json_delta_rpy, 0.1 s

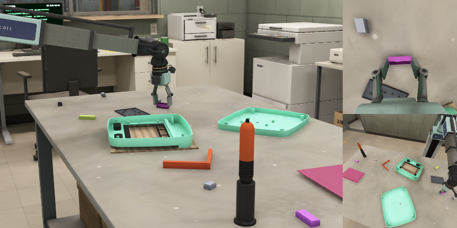R 856 64 27, 10 7 -99, 60 -80 0, 57. Base. Camera 70 -1856 473, 38 89 -23, 92 -40 -1

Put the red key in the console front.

{"arm": {"position": {"x": 0.8, "y": 0.6, "z": -0.8}, "rotation": {"roll": -2.9, "pitch": 4.0, "yaw": 0.0}, "grip": 0.49}}
